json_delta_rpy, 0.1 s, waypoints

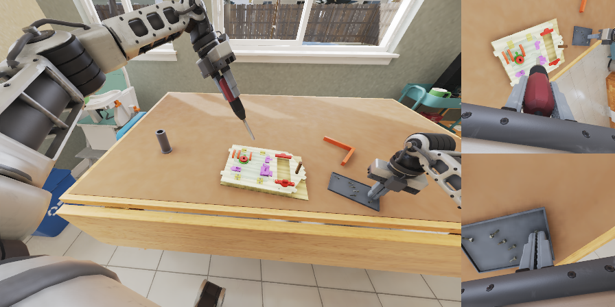R 551 -324 16, 0 0 -100, -25 -97 0, 2. L 560 183 281, 0 -49 -87, -42 -79 45, 34. Base. Head 20 42. Camera 119 28 459, 70 25 -67, 34 -94 0

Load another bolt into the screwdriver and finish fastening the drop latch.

{"right": {"position": {"x": 1.1, "y": 3.6, "z": 24.1}, "rotation": {"roll": 0.1, "pitch": -0.2, "yaw": -0.4}, "grip": 0.00}, "left": {"position": {"x": -1.5, "y": -7.2, "z": -12.9}, "rotation": {"roll": 0.2, "pitch": 0.2, "yaw": 0.0}, "grip": 0.00}, "base": {"forward": 0.0, "left": 0.1, "turn_left": 0.0}, "head": {"pan": -0.2, "tilt": 0.0}}
